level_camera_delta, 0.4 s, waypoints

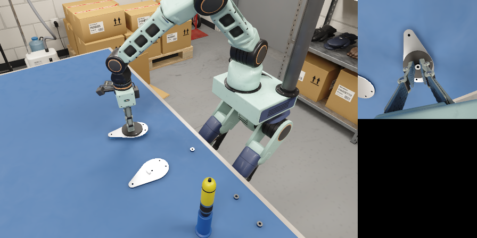R -186 709 809, 3 100 1, -32 0 95, 16. Camera 752, 1 64 77, 100 -1 0

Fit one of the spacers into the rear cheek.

R495495499501500497495
